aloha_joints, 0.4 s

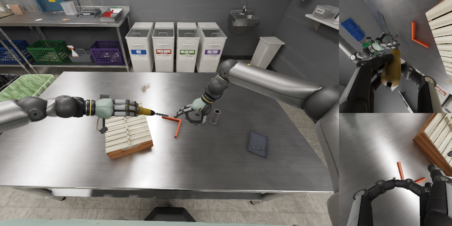R joints 85 34 -92 83 -72 18 74, 560 -98 139, -14 41 -90, 42 85 32, 0, tips 0 -9 129, 23 78 145, 0 5 131, -23 78 145. L joints 102 78 -120 120 -13 21 33, 519 164 269, 33 -85 -42, 46 53 -71, 30, tips 0 19 143, 23 -13 144, 0 -29 146, -23 -14 145. Torso joints 727. Base. Camera 134 3 691, 66 1 -75, 2 -100 0
[1.786, 1.354, -2.088, 2.103, -0.230, 0.375, 0.573, 0.24, 0.000, 0.019, 0.143, 0.023, -0.013, 0.144, 0.000, -0.029, 0.146, -0.023, -0.014, 0.145, 1.480, 0.588, -1.599, 1.443, -1.250, 0.321, 1.291, 0.00, 0.000, -0.009, 0.129, 0.023, 0.078, 0.145, 0.000, 0.005, 0.131, -0.023, 0.078, 0.145, 0.727, 0.000, 0.000, 0.000]

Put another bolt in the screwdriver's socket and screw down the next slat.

[1.781, 1.353, -2.094, 2.100, -0.219, 0.376, 0.567, 0.12, 0.000, -0.008, 0.130, 0.023, -0.007, 0.142, 0.000, 0.003, 0.135, -0.023, -0.008, 0.143, 1.463, 0.452, -1.539, 1.341, -1.235, 0.354, 1.992, 0.00, 0.000, -0.004, 0.126, 0.023, 0.079, 0.145, 0.000, -0.004, 0.125, -0.023, 0.079, 0.145, 0.732, 0.000, 0.000, 0.000]
